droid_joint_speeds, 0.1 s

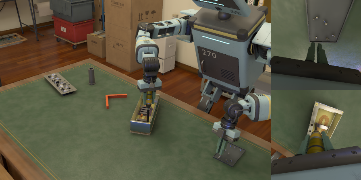R joints 118 15 -104 71 -82 78 -8, 584 -81 144, 0 0 -100, 89 -46 0, 33. L joints 77 54 -67 101 55 -76 38, 538 322 43, 27 3 -96, 12 99 7, 8. Torso joints 425. Base. Camera 1550 775 918, -62 -62 -48, -71 70 2

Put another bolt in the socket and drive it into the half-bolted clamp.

[0.07, 0.03, 0.04, 0.06, 0.03, 0.07, 0.02, 1.00, 0.00, 0.01, 0.00, 0.02, 0.00, 0.00, 0.01, 0.84, 0.000, 0.000, 0.000, 0.00]
